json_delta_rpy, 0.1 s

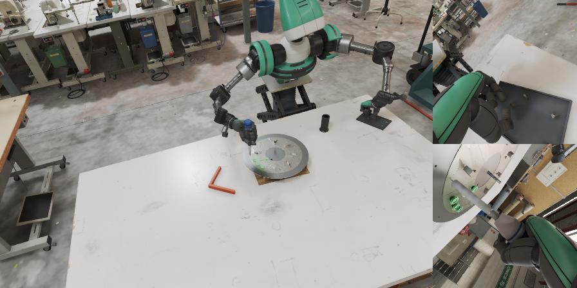R 620 -460 184, 99 -9 -7, 8 99 -13, 0, tips 35 64 103, 20 37 69, 5 36 69, -9 32 65, -21 30 62. L 492 254 14, 0 0 -100, 97 -24 0, 3, tips 17 -34 107, 18 -60 108, 6 -43 74, -10 -40 66, -22 -39 59. Base. Camera 1562 -770 1064, -75 12 -66, 26 96 -13

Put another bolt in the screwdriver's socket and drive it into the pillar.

{"right": {"position": {"x": 0.4, "y": 0.2, "z": 0.5}}}
